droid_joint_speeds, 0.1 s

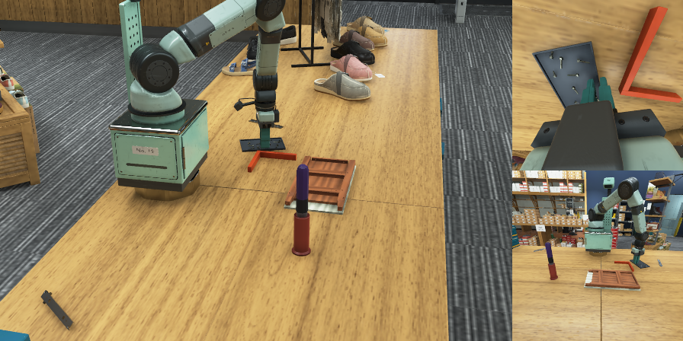R joints -35 59 27 113 -65 25 92, 229 326 27, -1 0 -100, 35 -94 0, 11. Camera 688 -1697 901, -21 88 -43, 97 23 -1

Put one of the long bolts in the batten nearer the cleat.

[0.53, 0.35, 0.87, -0.63, 1.01, 1.10, -1.18, 0.46]
